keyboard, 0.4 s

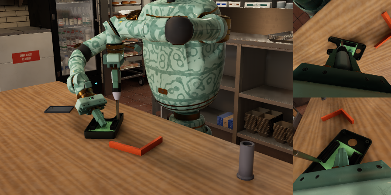R -175 476 1285, 51 60 -61, -76 0 -64, 0. L -121 336 1340, 0 100 0, -9 0 -100, 33. Base. Camera 1266, -1 28 96, 100 2 0

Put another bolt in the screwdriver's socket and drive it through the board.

L> d1 f1 s2 x10
